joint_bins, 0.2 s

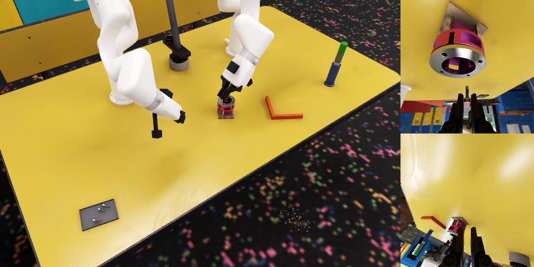R joints 24 -5 -33 142 41 55 22, 441 -277 900, 2 59 -81, -85 -42 -33, 10. L joints 32 8 8 133 75 30 65, 416 -47 890, 2 -67 -74, 100 0 2, 11. Camera 1148 -681 1674, -56 40 -73, 57 82 1

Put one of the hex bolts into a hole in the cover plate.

121 142 120 115 119 131 75 29 128 131 128 128 130 126 125 0
